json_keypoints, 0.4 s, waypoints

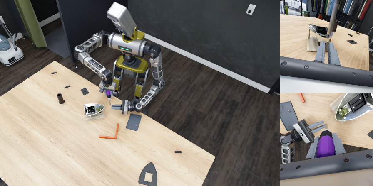R 454 14 991, -1 1 -100, 18 -98 -1, 32. L 446 36 833, 34 -94 0, -94 -34 0, 10. Base. Camera 1345 524 2222, -62 -19 -76, -35 94 5
{"right": {"points": [455.3, 13.4, 1110.6, 449.2, 39.8, 990.8, 458.3, -11.2, 990.3]}, "left": {"points": [404.4, 148.4, 833.5, 431.7, 30.7, 833.4, 459.6, 40.8, 833.5]}, "base": [0.0, 0.0, 0.000]}

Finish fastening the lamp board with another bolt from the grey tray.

{"right": {"points": [475.3, -39.1, 1140.1, 470.5, -17.9, 1020.3, 477.7, -58.5, 1019.9]}, "left": {"points": [407.6, 129.7, 878.2, 433.8, 12.8, 863.6, 459.0, 21.4, 864.0]}}
